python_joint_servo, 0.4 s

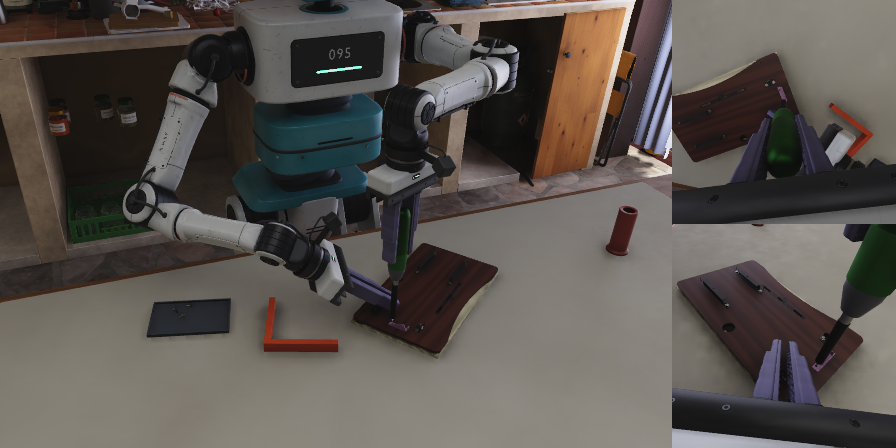R joints 21 34 -37 101 -102 55 -48, 460 -31 32, 21 79 -57, 97 -26 0, 9. L joints 94 -1 -90 64 -86 92 85, 502 -49 178, 0 0 -100, 34 -94 0, 32. Torso joints 338. Base. Camera 1269 -531 774, -77 37 -52, 42 91 2
right.servo_j([0.360, 0.593, -0.644, 1.763, -1.788, 0.956, -0.845])
right.gripper.move(0.009)
left.servo_j([1.647, -0.020, -1.571, 1.115, -1.498, 1.604, 1.488])
left.gripper.move(0.032)
torso.move(0.338)
base.move(0.000, 0.000, 0.000)

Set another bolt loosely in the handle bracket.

right.servo_j([0.360, 0.592, -0.647, 1.760, -1.791, 0.957, -0.844])
right.gripper.move(0.010)
left.servo_j([1.643, -0.018, -1.574, 1.115, -1.501, 1.600, 1.486])
left.gripper.move(0.000)
